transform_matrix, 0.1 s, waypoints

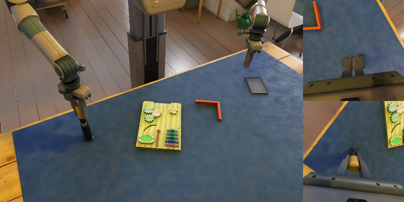R 397 -595 933, 0 2 -100, 82 57 1, 34. L 445 340 909, 0 0 -100, -87 50 0, 8. Base. Camera 1206 -673 1736, -64 34 -69, 47 88 0
right matrix: -0.566 0.824 -0.002 0.397 0.824 0.566 0.019 -0.595 0.017 0.009 -1.000 0.933; gripper: 0.034
left matrix: -0.499 -0.867 -0.002 0.445 -0.867 0.499 -0.003 0.340 0.004 0.000 -1.000 0.909; gripper: 0.008
base: 0.000 0.000 0.000

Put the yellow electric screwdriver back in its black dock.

right matrix: -0.566 0.824 -0.002 0.396 0.824 0.566 0.017 -0.595 0.015 0.008 -1.000 0.928; gripper: 0.000
left matrix: -0.499 -0.867 -0.002 0.445 -0.867 0.499 -0.005 0.341 0.005 -0.001 -1.000 0.909; gripper: 0.009
base: 0.000 0.000 -0.001
